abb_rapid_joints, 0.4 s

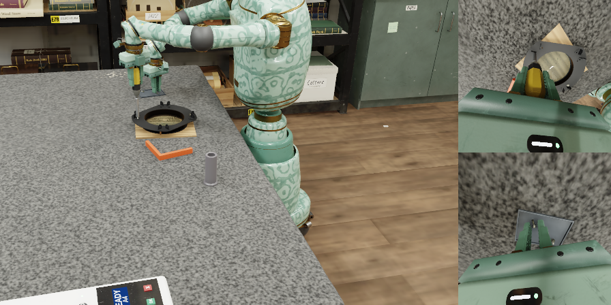R joints 71 43 -83 102 97 -99 -34, 471 -204 24, 0 0 -100, 83 56 0, 15. L joints 104 20 -96 69 128 -105 20, 597 123 193, 0 0 -100, -88 -47 0, 29. Torso joints 279. Base. Camera 816 2150 975, -25 -84 -47, -96 27 4
T_ROB_R: MoveAbsJ [71.3,43.1,-82.7,102.0,97.1,-99.0,-34.4], vmax, fine, tool0;
T_ROB_R: g_MoveTo 14.9;
T_ROB_L: MoveAbsJ [103.7,19.6,-95.9,68.6,128.4,-105.4,20.2], vmax, fine, tool0;
T_ROB_L: g_MoveTo 29.0;
Set_torso [278.9];
Set_base [0.0,0.0,0.0];

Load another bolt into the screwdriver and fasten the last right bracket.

T_ROB_R: MoveAbsJ [71.3,43.0,-82.7,101.8,97.1,-99.0,-34.5], vmax, fine, tool0;
T_ROB_L: MoveAbsJ [102.8,19.5,-95.9,68.4,127.3,-104.6,19.8], vmax, fine, tool0;
T_ROB_L: g_MoveTo 19.0;
